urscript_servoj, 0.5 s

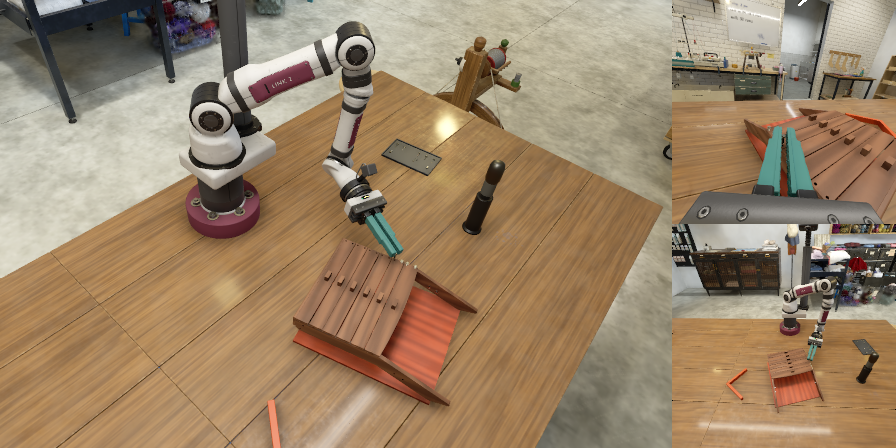R joints -48 57 130 -144 99 -24, 404 117 101, 93 -32 -18, -33 -95 1, 6. Camera 682 -484 829, -41 56 -72, 75 65 8
servoj([-0.8322, 1.0019, 2.2636, -2.5208, 1.7331, -0.4263])
rq_move(235)

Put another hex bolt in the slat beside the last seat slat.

servoj([-0.8300, 1.0328, 2.2478, -2.5276, 1.7420, -0.4171])
rq_move(255)
